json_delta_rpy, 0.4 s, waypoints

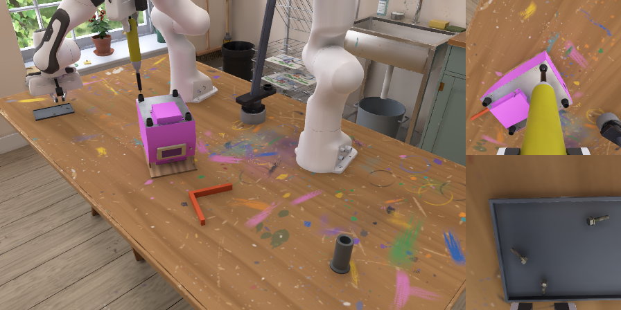R 508 -621 40, 1 0 -100, 97 -26 0, 16. L 431 -94 426, -1 1 -100, -83 -56 0, 34. Camera 1031 974 735, -58 -61 -54, -73 69 0

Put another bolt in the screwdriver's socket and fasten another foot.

{"right": {"position": {"x": -0.7, "y": 0.6, "z": -3.0}, "rotation": {"roll": 0.0, "pitch": 0.0, "yaw": -0.5}, "grip": 0.29}, "left": {"position": {"x": -0.1, "y": 0.0, "z": 1.2}, "grip": 0.00}}
